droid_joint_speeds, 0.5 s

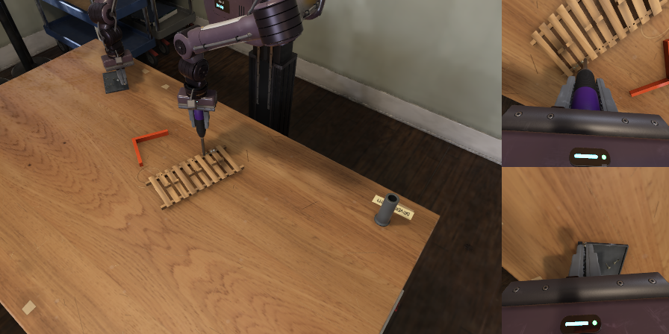R joints 41 94 -81 109 -50 -10 -145, 288 -467 47, 1 -1 -100, 92 -40 1, 2. L joints 106 21 -119 116 -62 3 32, 377 59 165, 1 0 -100, 51 -86 0, 31. Torso joints 769. Base. Camera 994 727 964, -53 -40 -75, -61 79 1

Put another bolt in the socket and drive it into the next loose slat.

[0.00, -0.17, 0.09, 0.24, 0.17, 0.00, 0.35, 1.00, 0.00, -0.01, 0.00, -0.01, 0.00, 0.00, 0.00, 1.00, 0.000, 0.000, 0.000, 0.000]
